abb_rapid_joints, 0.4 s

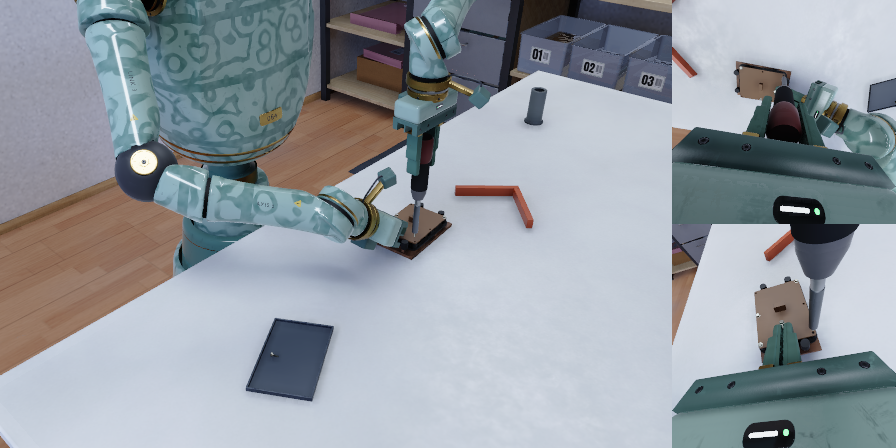R joints 46 25 -64 77 -93 54 -87, 469 9 801, 0 84 -54, 100 0 0, 2. L joints 98 10 -101 79 -116 95 40, 506 10 948, 0 -1 -100, 0 -100 1, 34. Torso joints 331. Base. Camera 1022 -780 1446, -55 62 -55, 75 67 0
T_ROB_R: MoveAbsJ [45.9,24.9,-64.4,76.6,-93.4,54.3,-87.2], vmax, fine, tool0;
T_ROB_R: g_MoveTo 1.8;
T_ROB_L: MoveAbsJ [97.7,9.6,-100.8,78.7,-115.7,95.2,40.3], vmax, fine, tool0;
T_ROB_L: g_MoveTo 34.2;
Set_torso [330.7];
Set_base [0.0,0.0,0.0];

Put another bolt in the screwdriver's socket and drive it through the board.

T_ROB_R: MoveAbsJ [45.9,25.0,-64.6,76.6,-93.6,54.3,-87.0], vmax, fine, tool0;
T_ROB_R: g_MoveTo 0.0;
T_ROB_L: MoveAbsJ [97.1,9.4,-101.0,78.3,-116.0,94.6,40.4], vmax, fine, tool0;
T_ROB_L: g_MoveTo 24.5;
Set_base [0.0,-0.2,0.0];
